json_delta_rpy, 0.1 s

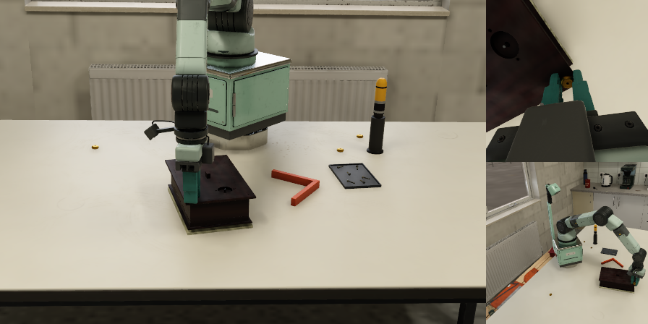R 339 -498 92, 1 0 -100, 58 -81 0, 19. Camera 1315 -1418 710, -62 69 -38, 74 68 2

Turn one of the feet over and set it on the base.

{"arm": {"grip": 0.35}}
